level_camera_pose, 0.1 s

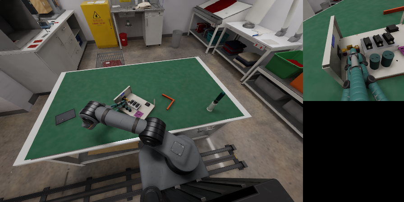R -246 709 512, 52 34 79, 82 -47 -34, 9. Base. Camera 771, 0 80 60, 100 0 0
R439677378552534579582453466009 B500500500

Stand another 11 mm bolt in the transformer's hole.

R439678378552534579582453466006
